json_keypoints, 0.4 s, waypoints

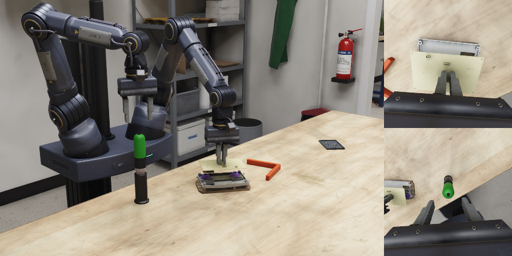R 404 -171 276, 0 0 -100, -46 -89 0, 60. L 500 106 86, -1 0 -100, -58 -81 1, 7. Base. Camera 1477 -1043 644, -67 69 -28, 72 70 0
{"right": {"points": [404.4, -171.0, 396.3, 422.6, -135.2, 276.4, 386.2, -205.9, 276.2]}, "left": {"points": [501.6, 106.6, 206.4, 492.3, 95.6, 86.5, 507.9, 117.3, 86.3]}, "base": [0.0, 0.0, 0.000]}

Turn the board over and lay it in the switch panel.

{"right": {"points": [404.9, -172.1, 396.5, 422.4, -135.4, 276.6, 385.2, -206.7, 276.3]}, "left": {"points": [505.5, 102.4, 204.4, 498.4, 93.9, 84.5, 510.2, 110.3, 84.3]}, "base": [0.0, -0.2, 0.000]}
